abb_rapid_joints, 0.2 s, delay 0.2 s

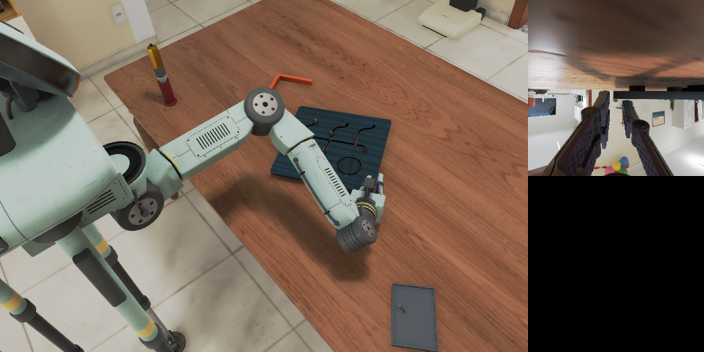R joints -6 96 118 101 -38 -110 47, 792 -183 40, 78 53 -34, -56 83 -1, 16. Torso joints 619. Base. Camera 178 -699 1014, 31 57 -76, 80 -58 -11
MoveAbsJ [-5.9,95.7,118.1,101.3,-38.3,-110.0,47.1], vmax, fine, tool0;
g_MoveTo 16.2;
Set_torso [619.0];
Set_base [0.0,0.0,0.0];

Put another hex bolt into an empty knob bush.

MoveAbsJ [-6.1,95.5,118.6,100.7,-38.0,-109.3,47.6], vmax, fine, tool0;
